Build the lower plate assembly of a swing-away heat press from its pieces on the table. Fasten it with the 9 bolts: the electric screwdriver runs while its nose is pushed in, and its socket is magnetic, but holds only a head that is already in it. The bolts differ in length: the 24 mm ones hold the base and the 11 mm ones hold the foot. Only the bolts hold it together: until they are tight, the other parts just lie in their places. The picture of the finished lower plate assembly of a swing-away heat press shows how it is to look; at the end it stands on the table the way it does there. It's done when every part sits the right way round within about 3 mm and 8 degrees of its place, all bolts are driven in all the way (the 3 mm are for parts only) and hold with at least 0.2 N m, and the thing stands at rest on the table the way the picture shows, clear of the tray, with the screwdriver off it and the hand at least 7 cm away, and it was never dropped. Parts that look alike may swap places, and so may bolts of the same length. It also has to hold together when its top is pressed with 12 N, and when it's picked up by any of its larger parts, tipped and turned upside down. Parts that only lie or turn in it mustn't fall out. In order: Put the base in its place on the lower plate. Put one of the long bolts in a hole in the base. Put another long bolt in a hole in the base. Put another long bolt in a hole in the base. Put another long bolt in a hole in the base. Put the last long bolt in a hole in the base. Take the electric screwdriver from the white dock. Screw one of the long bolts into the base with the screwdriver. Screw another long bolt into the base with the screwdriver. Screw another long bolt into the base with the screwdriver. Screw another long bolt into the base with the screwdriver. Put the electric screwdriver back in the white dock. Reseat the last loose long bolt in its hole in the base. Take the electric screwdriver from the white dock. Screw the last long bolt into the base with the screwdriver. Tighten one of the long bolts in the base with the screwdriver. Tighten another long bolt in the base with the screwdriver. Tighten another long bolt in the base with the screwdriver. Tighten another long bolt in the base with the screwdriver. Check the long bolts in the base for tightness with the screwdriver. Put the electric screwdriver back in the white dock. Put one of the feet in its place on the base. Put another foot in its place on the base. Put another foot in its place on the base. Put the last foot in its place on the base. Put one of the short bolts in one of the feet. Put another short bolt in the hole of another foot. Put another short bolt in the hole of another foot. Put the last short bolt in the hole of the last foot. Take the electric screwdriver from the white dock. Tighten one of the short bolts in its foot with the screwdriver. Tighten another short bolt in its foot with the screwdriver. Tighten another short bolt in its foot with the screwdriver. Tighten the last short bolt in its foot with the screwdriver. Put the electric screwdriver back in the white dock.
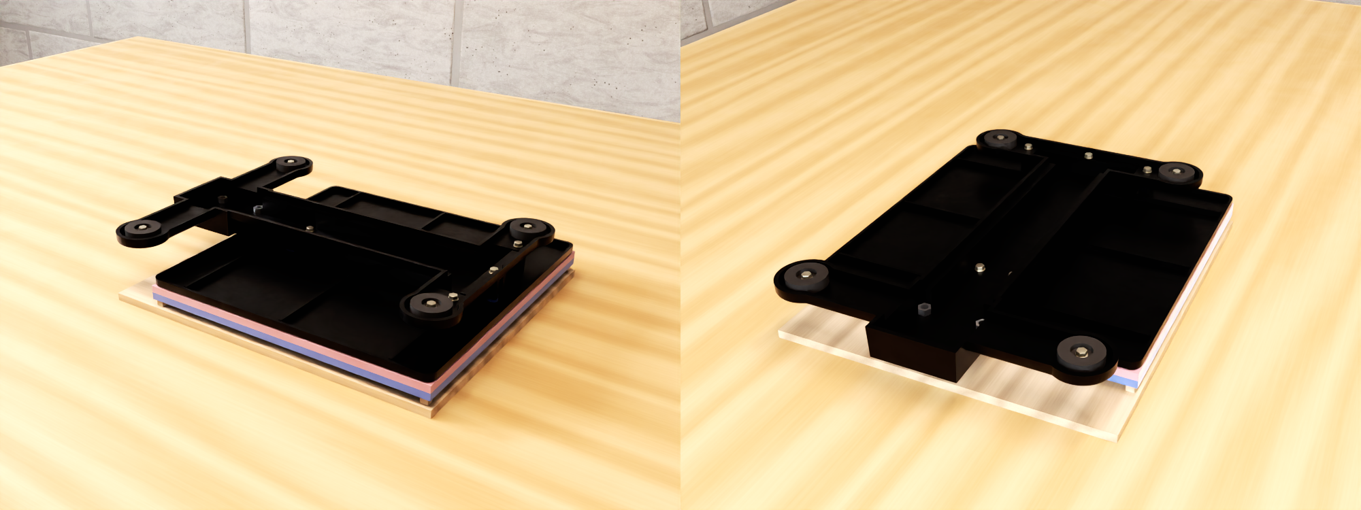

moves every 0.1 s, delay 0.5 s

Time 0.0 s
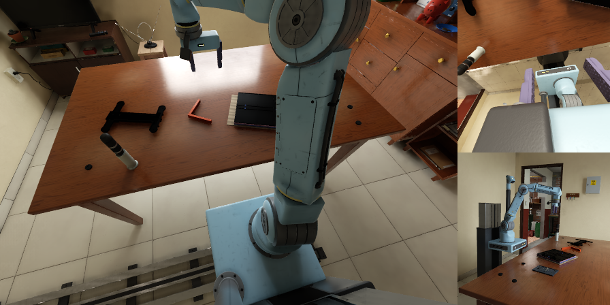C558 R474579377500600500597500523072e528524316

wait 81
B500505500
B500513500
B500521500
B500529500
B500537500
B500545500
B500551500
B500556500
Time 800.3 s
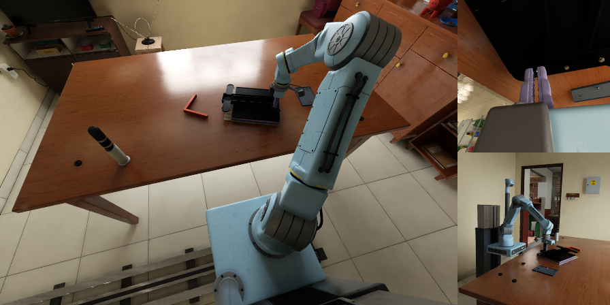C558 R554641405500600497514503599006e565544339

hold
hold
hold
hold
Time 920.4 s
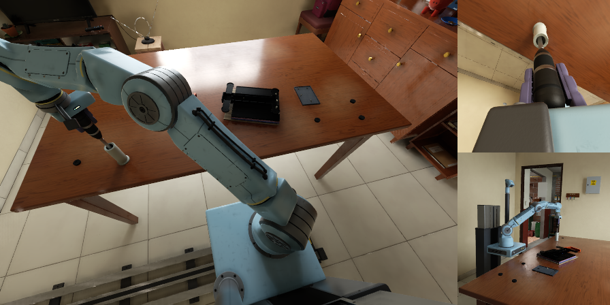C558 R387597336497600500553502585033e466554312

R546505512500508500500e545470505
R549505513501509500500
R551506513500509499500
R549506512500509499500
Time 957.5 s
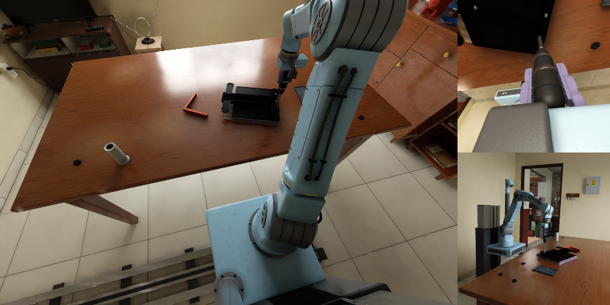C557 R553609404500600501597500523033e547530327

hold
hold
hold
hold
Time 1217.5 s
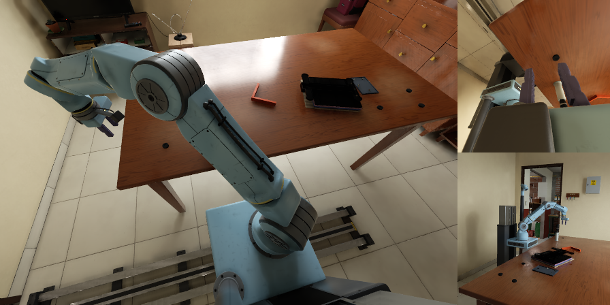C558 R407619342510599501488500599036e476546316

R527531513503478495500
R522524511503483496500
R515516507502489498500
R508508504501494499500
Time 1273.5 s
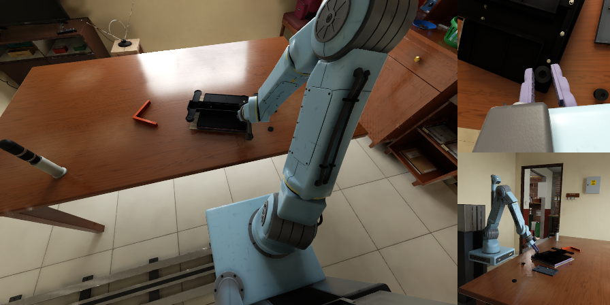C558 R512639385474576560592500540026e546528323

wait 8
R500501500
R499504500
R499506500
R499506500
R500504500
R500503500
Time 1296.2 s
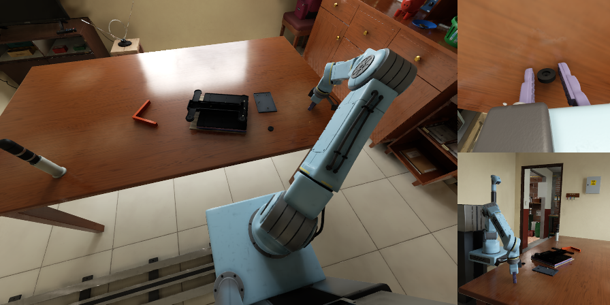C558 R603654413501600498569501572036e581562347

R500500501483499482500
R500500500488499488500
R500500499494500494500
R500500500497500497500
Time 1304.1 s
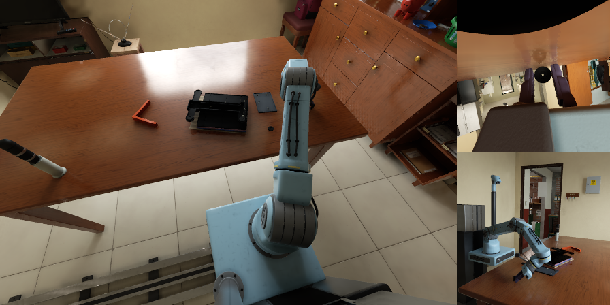C558 R603653413554566448569500573025e554585368

R446494505519498521500
R444494505519498522500e511460474
R444494505519498522500
R444494506519498522500
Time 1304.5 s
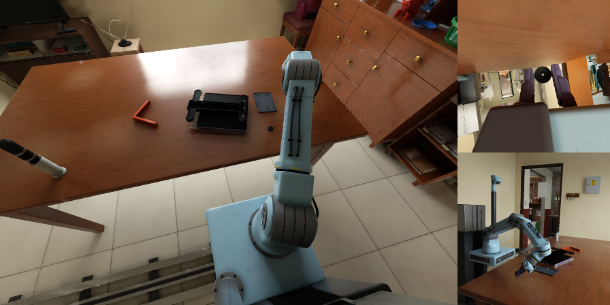C558 R593645414545579458568500574025e553574364

R443493506518498522500
R443493507518498523500
R444493507518498523500
R446492506518498523500
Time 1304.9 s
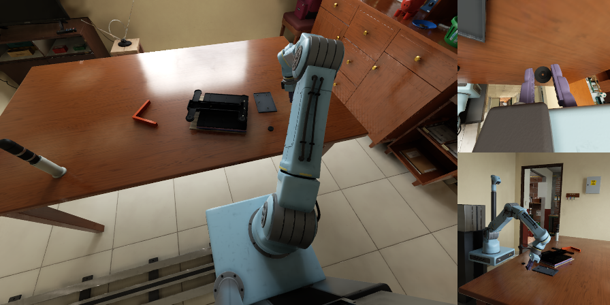C558 R572643416522596481565500576025e556556353

R444492505518498523500
R445491504517498523500
R448492503516498522500
R454494502515499520500
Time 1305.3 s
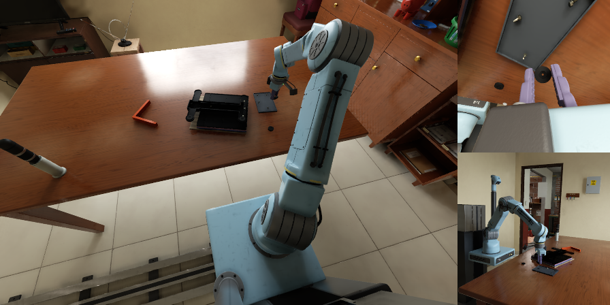C558 R548640419490599508562500578025e560548345

R469500502510499514500
R488508501504499507500
R498509501
R500505500
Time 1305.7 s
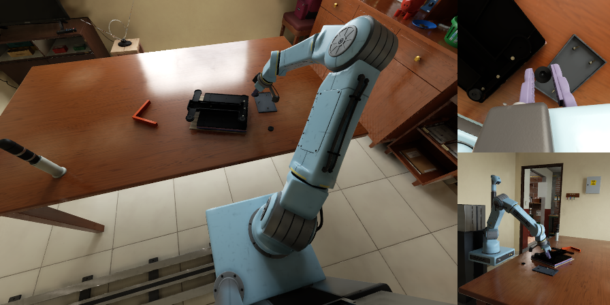C558 R524636420459586530560500580025e569547341

hold
hold
hold
hold
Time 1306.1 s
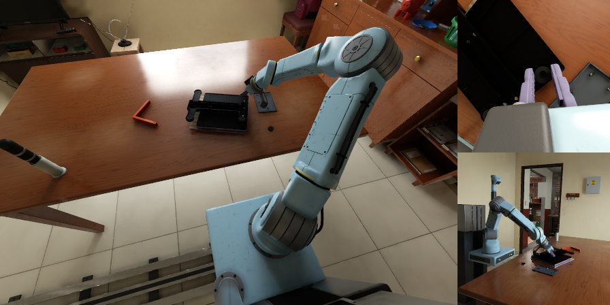C558 R516638421448577537559501581025e576553342

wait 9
R500501500
R499503500
R499506500501500500500
R499506500
R500506500
R499504500
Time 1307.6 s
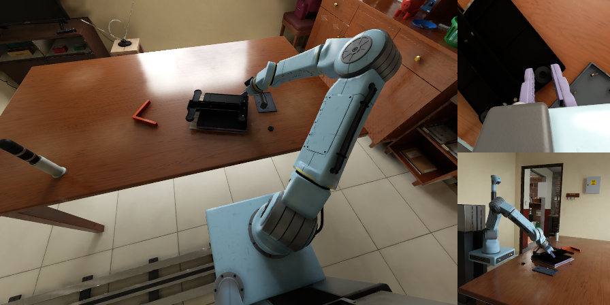C558 R516638421448577537559501581025e576553343

R499503500
hold
hold
hold
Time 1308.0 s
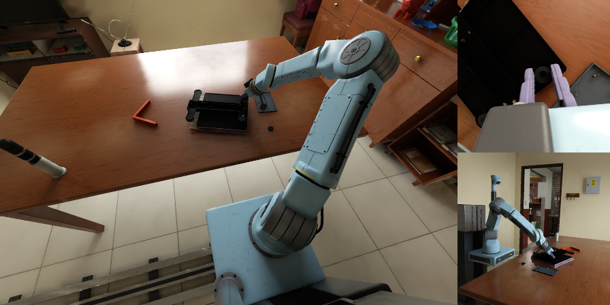C558 R516641421448577538559500581025e576554344

hold
hold
hold
hold
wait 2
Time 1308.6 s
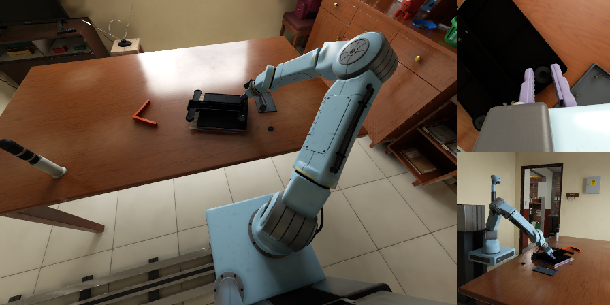C558 R515641421448576538559499581025e576555344

hold
hold
R500501500499500500515
R500501500499500500507
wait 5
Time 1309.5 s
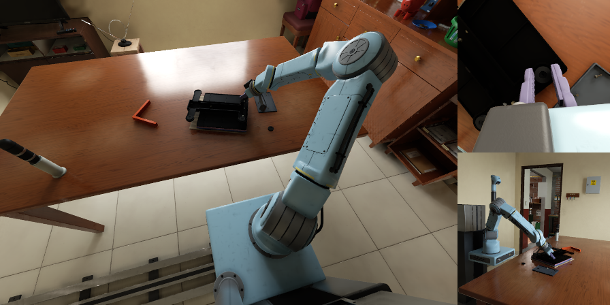C557 R515641421448577538559500581032e576555344

hold
hold
hold
hold
hold
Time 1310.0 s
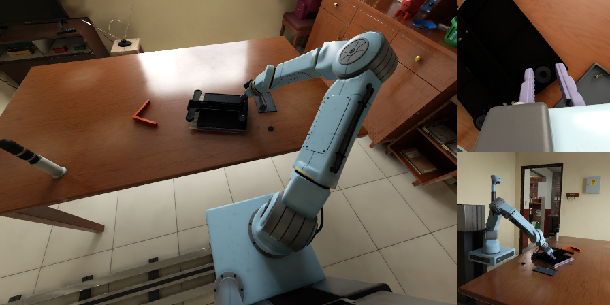C557 R515641421448577538559500581032e576555344

hold
hold
hold
hold
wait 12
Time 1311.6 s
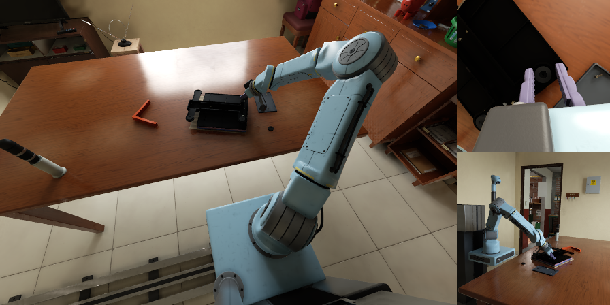C557 R515641421448577538559500581032e576555344

hold
hold
hold
hold
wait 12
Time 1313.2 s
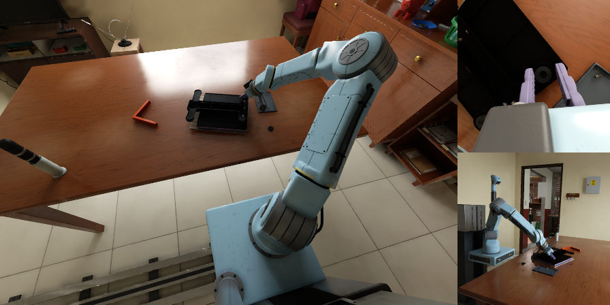C557 R515641421448577538559500581032e576555344

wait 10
R500500500
R500495499
R501490497499501499500
R505487491497504495500
R512489485493509491503
R521498476487514486500
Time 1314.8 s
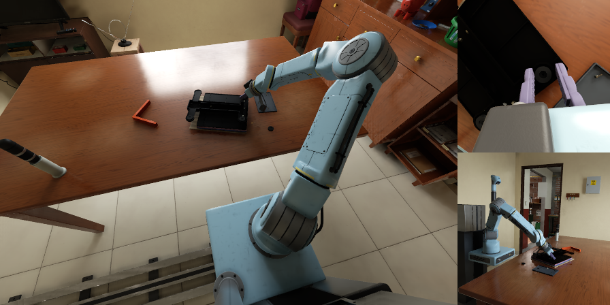C558 R515641421448577538559500581032e576555344

R528507469482518482500
R530510466480519482500
R530510464478520483500
R530510463477520484500
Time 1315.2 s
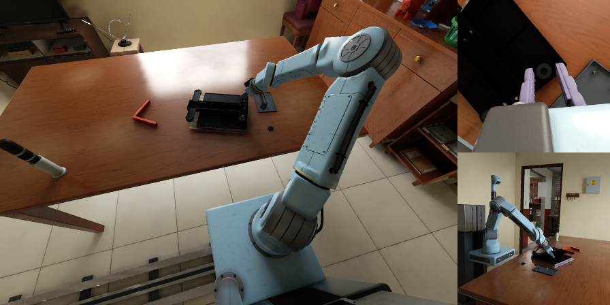C558 R517637418453580537562500578033e569546339

R529510463476520485500
R528509463475519487500
R524508467476517490500
R518506475482512494500
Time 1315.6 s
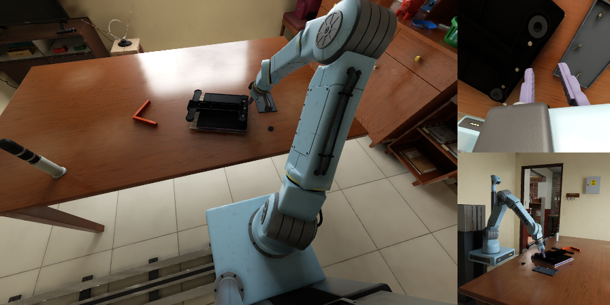C558 R530641403486597519583501556036e548535334

R511505485489507496500
R505502493495504498500
R502501497
R501501499499500500500
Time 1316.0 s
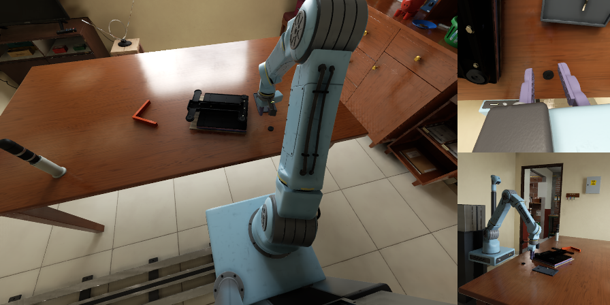C558 R542644387504599485595501530036e540536336

hold
hold
hold
hold
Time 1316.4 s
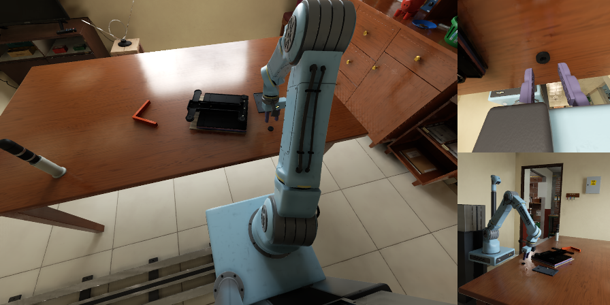C558 R544645383506597476597500523036e540537338

hold
hold
hold
hold
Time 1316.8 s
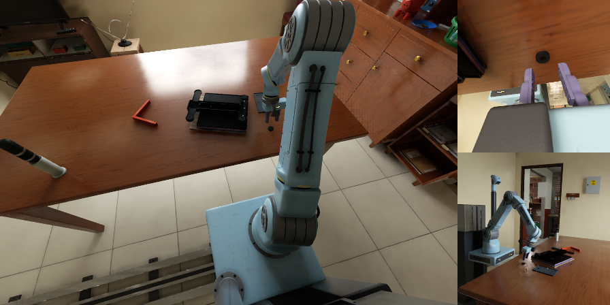C558 R545645383506597475597500523036e540538338

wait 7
R501501499502500500500
R502505497506500501500
R502509495511500503500
R502513494515500504500
R503513495516501504500
R502512496511501502500
R501509498505500501500
R500507500
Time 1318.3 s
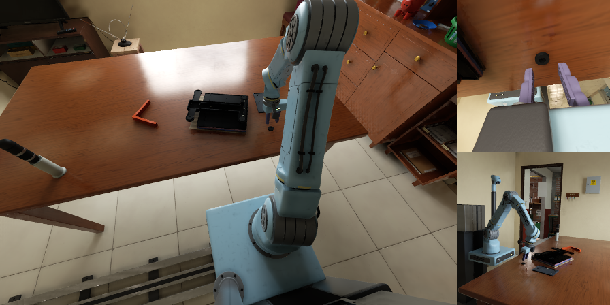C558 R545648382504598483597500524036e542536336

R501505500
R500503500
hold
hold
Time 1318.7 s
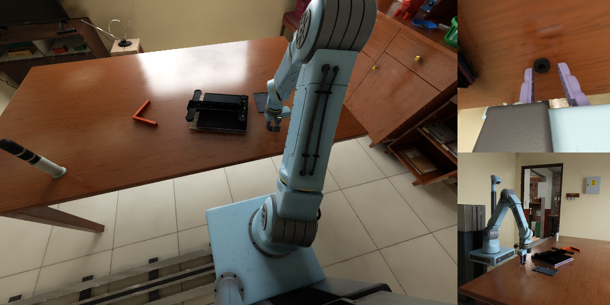C558 R546653380500600499597500523036e544534334

hold
hold
hold
hold
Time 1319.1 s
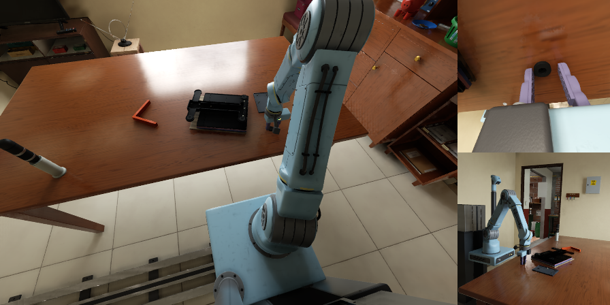C558 R546654380500600499597500523036e544535335

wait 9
R500500500500500500464
hold
hold
hold
hold
hold
hold
hold
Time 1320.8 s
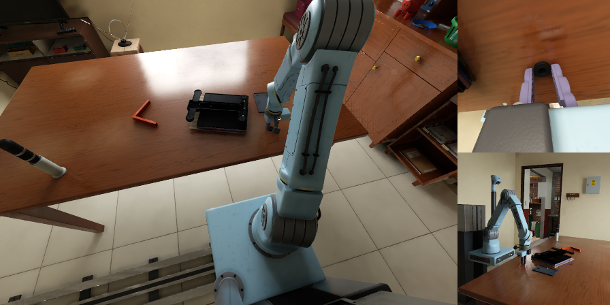C558 R546654380500600499597500523026e544535335

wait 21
R500498500
R500493500
R500484500
R500474500
R498466500
R493459503500498500500
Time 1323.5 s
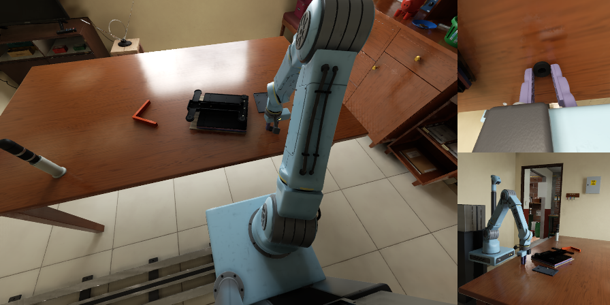C558 R546654380500600499597500523025e544535334

R484462509500496500500
R469478518500493500500
R458493525499490500500
R454500528499489500500
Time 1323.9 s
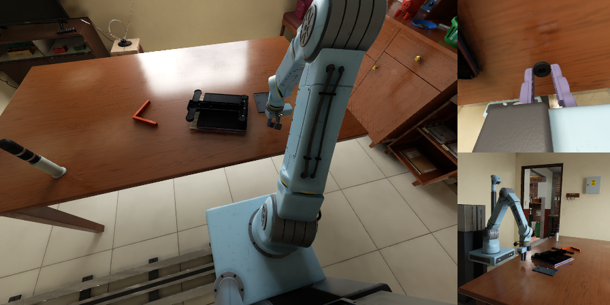C558 R546644380500600500597500523025e544530327

R454501527500489500500
R454501526500490500500
R454500525500490500500
R455500525500490500500
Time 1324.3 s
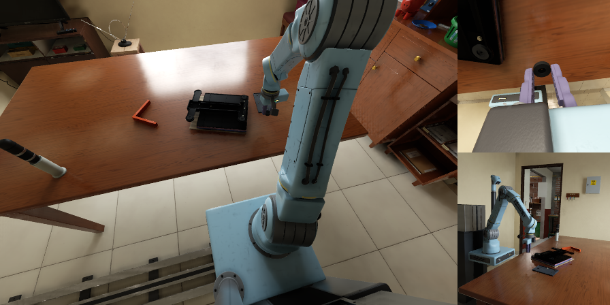C558 R531633389500600499594500535025e539528325

R454500526500490500500
R455501526500489500500
R455501526500489501500
R454500526500490501500
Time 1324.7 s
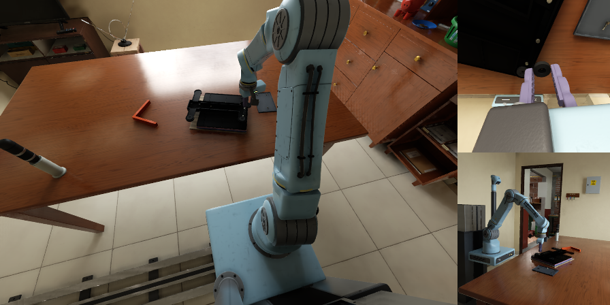C558 R514633399501600499588500547025e530535334

R454500526500490500500
R454500525501489500500
R456501524501490500500
R460501523500491500500
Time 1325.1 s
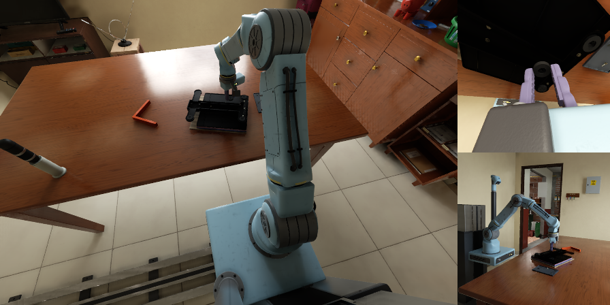C558 R492633411501600498578501562025e521544343

R464501522500492500500
R468505519500492500500
R471511517500493500500
R481514511500496500500
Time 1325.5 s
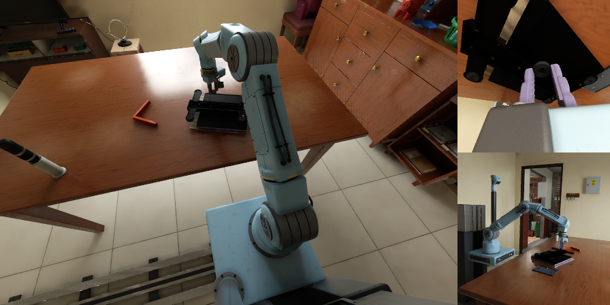C558 R475633421501600499569500572025e510558352

R492514504
R499509501
R500505500
hold
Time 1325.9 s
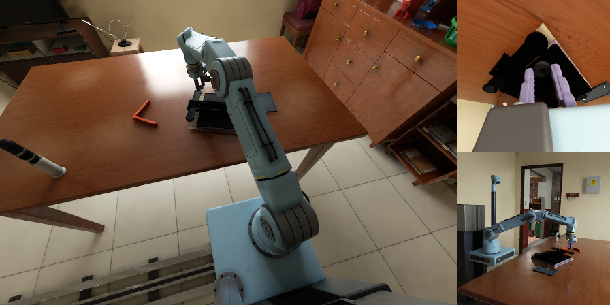C558 R459636430502600498559500580025e498577358

hold
hold
hold
hold
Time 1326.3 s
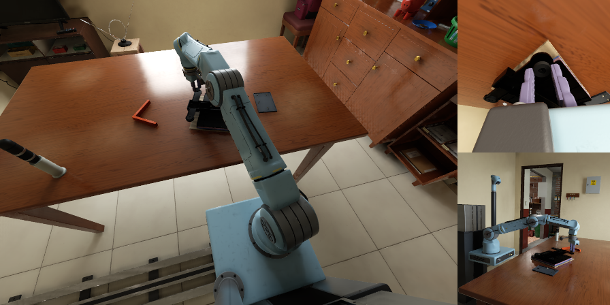C558 R458639430502600498559500581025e496582359

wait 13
R500501500
R500504500
R501507500
R501507500
R500505500
R500504500
R500503500
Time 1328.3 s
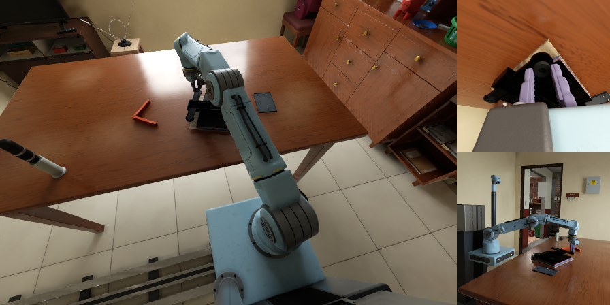C558 R458640430502600499559500580025e496582359

hold
hold
hold
hold
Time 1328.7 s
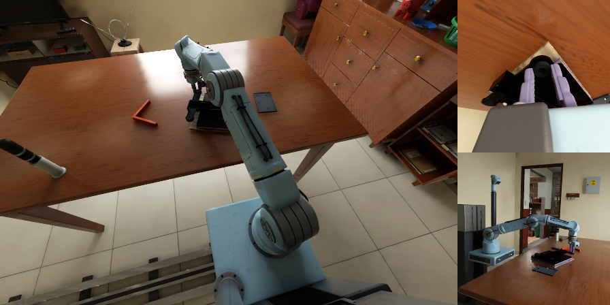C558 R458642430502600499559500580025e497582360

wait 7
R500501500500500500515
R500501500500500500507
hold
hold
hold
hold
hold
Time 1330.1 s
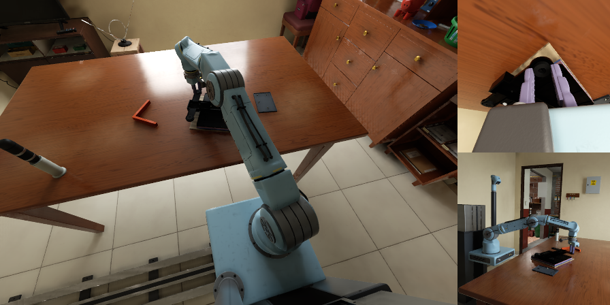C558 R458643430501600499559500580034e497582360

hold
hold
hold
hold
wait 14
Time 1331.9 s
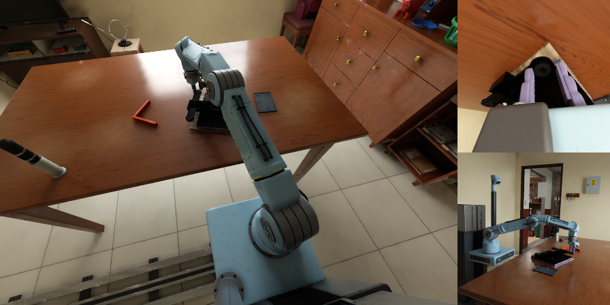C558 R458643430501600499559500580033e497582360

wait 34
R500496499
R500490498
R503484499501507500500
R508482500500516500500
R513488500500525500500
R516496500500532500500
R517499500500534500500
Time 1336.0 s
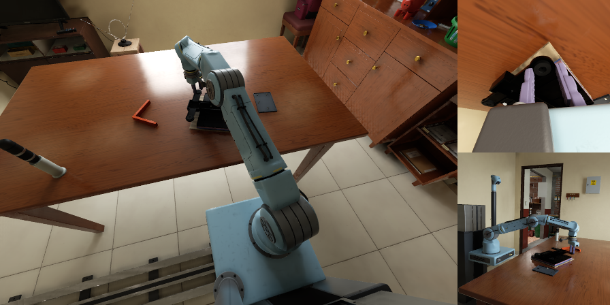C558 R459641430502600499559500580033e497581359

R517500500500535500478
R517500499500535500500
R518501499500535500500
R518500500500535500500
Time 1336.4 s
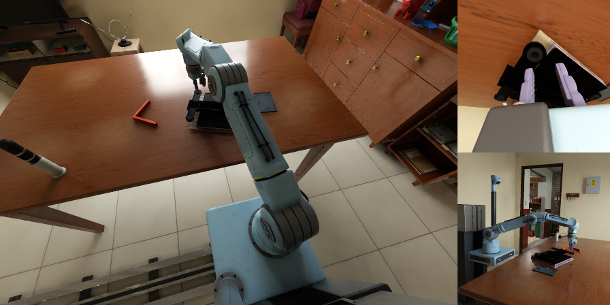C558 R464636430501600499583500555033e500575358

R518500500500535500500
R518500499500534500500
R518500499500534500500
R517500499500534500500
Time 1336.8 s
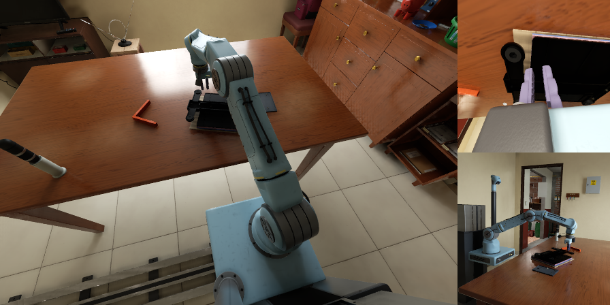C558 R472636429500600498600500499011e503569356

R517500500500535499500
R518500500500535499500
R518500500500535500500
R517499499500535500500
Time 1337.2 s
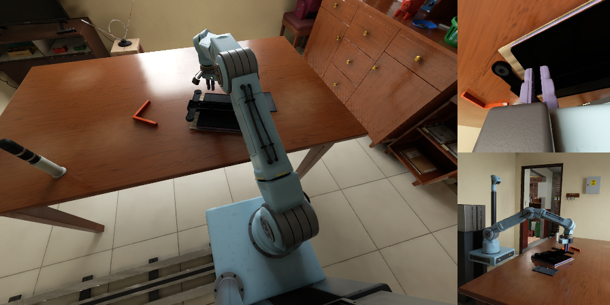C558 R480636429499600499587500450011e505565355

R517500500500534500500
R517501499500534500500
R518501499500535500500
R518500500500535500500
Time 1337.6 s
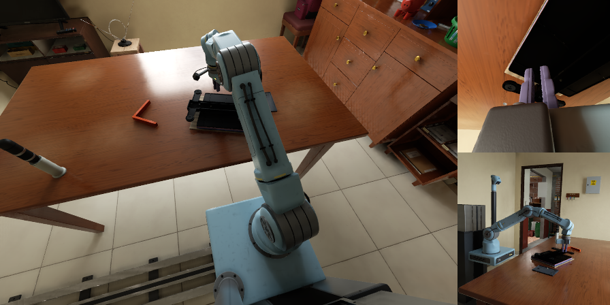C558 R486636428499600499555500416011e506562353

R518499500500535500500
R518500499500534500500
R517500499500534500500
R518500500500535500500
